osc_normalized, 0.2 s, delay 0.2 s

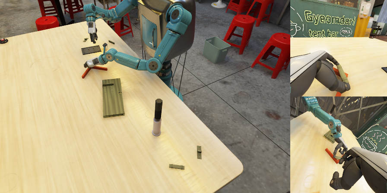R 471 -199 133, -4 6 -100, 49 87 3, 18, tips 17 24 107, 17 70 108, 6 44 74. L 565 -76 41, 3 -70 -71, -100 -5 0, 43, tips 16 -7 125, 15 -86 126, 6 -45 63. Base. Camera 780 1070 833, -35 -61 -71, -87 49 1

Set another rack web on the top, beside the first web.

[0.000, 0.000, 0.000, 0.000, 0.000, 0.000, 0.63, 0.000, 0.000, 0.000, 0.000, 0.000, 0.000, 0.000, 0.000, 0.000, -0.019, 0.099, 0.082, 0.219, -0.040, -0.041, 0.42, 0.000, 0.000, 0.000, 0.000, 0.000, 0.000, 0.000, 0.000, 0.000, 0.000, 0.000, 0.000]
